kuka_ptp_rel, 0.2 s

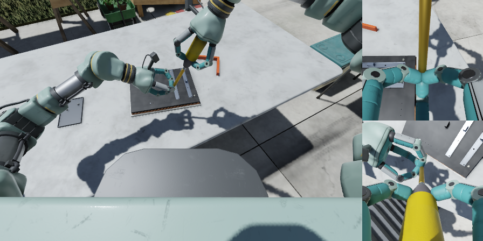R joints 98 28 -87 91 -95 90 -63, 510 -23 1027, -7 42 -90, 15 -89 -43, 28, tips 0 -23 131, 18 10 132, -19 10 132. L joints 52 40 -56 107 -105 62 -108, 501 30 916, 14 -83 -54, -80 -42 44, 0, tips 0 7 133, 7 -5 133, -6 -4 133. Torso joints 334. Base. Head 0 59. Camera 95 1 1353, 52 0 -86, 0 -100 0

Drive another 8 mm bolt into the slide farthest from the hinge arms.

R: PTP_REL {A1 -0.17, A2 0.36, A3 0.10, A4 0.44, A5 -0.02, A6 -0.71, A7 -5.84}
R: GRIP(12.8)
L: GRIP(0.1)
